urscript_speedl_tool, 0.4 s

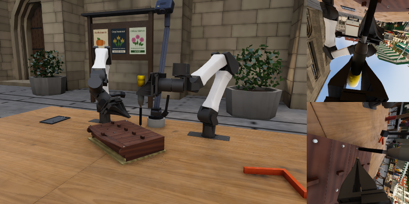R -113 254 973, 71 61 -34, 58 -79 -20, 2. L -58 147 962, -95 -2 30, -30 -2 -95, 29. Camera 368, 0 19 98, 100 -1 0

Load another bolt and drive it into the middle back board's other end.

speedl(in_tool([0.000, 0.000, 0.000, 0.00, 0.00, 0.00]), a=5) # right
rq_move(255) # right
speedl(in_tool([0.003, 0.003, -0.001, 0.00, 0.00, -0.01]), a=5) # left
rq_move(172) # left
